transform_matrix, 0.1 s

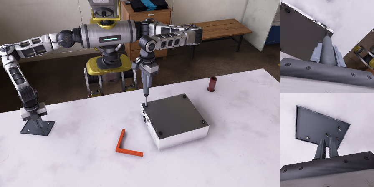R 347 -428 799, 0 0 -100, -16 99 0, 11. L 393 124 999, 1 0 -100, -93 -37 0, 30. Base. Camera 1271 -139 1710, -74 19 -65, 25 97 0
right matrix: -0.986 -0.164 -0.004 0.347 -0.164 0.986 0.001 -0.428 0.004 0.002 -1.000 0.799; gripper: 0.011
left matrix: 0.367 -0.930 0.006 0.393 -0.930 -0.367 -0.003 0.124 0.005 -0.005 -1.000 0.999; gripper: 0.030
base: 0.000 0.000 0.000

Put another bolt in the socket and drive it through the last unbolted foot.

right matrix: -0.987 -0.163 -0.004 0.348 -0.163 0.987 0.000 -0.428 0.004 0.001 -1.000 0.799
left matrix: 0.366 -0.931 0.002 0.393 -0.931 -0.366 -0.006 0.124 0.006 0.000 -1.000 0.994; gripper: 0.000
